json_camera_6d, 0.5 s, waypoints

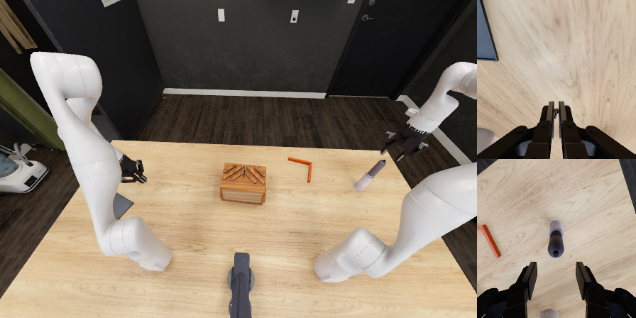R 626 -24 736, -1 64 77, 84 42 -35, 50. L -457 93 856, 38 63 68, 35 -77 53, 6. Camera 1581, 0 -64 -77
{"right": {"position": [0.626, -0.024, 0.736], "rotation": [0.548, -0.642, 0.537, 0.837, 0.424, -0.347], "gripper": 0.050}, "left": {"position": [-0.457, 0.093, 0.856], "rotation": [-0.859, -0.037, 0.510, 0.347, -0.775, 0.528], "gripper": 0.006}}

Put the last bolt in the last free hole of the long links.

{"right": {"position": [0.625, -0.024, 0.736], "rotation": [0.548, -0.642, 0.537, 0.837, 0.424, -0.347], "gripper": 0.050}, "left": {"position": [-0.395, 0.076, 0.850], "rotation": [-0.496, -0.350, 0.795, 0.696, -0.708, 0.123], "gripper": 0.000}}
